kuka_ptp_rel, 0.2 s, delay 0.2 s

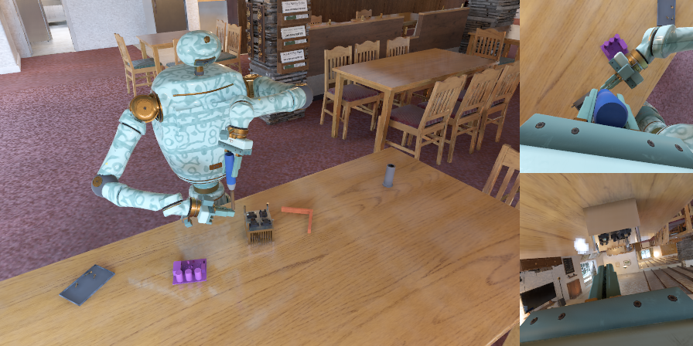R joints 32 44 -44 105 114 -46 132, 464 -82 144, 24 90 -36, -97 26 0, 3. L joints 105 11 -86 93 120 -90 40, 467 -74 316, 12 -32 -94, -94 -35 0, 32. Torso joints 321. Base. Camera 1409 -492 930, -74 42 -52, 50 86 -2

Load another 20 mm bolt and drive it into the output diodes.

R: PTP_REL {A1 0.03, A2 -0.01, A3 -0.03, A4 0.00, A5 -0.05, A6 0.01, A7 0.04}
R: GRIP(0.4)
L: PTP_REL {A1 -0.08, A2 -0.03, A3 -0.03, A4 -0.01, A5 -0.11, A6 0.06, A7 -0.02}
L: GRIP(0.1)
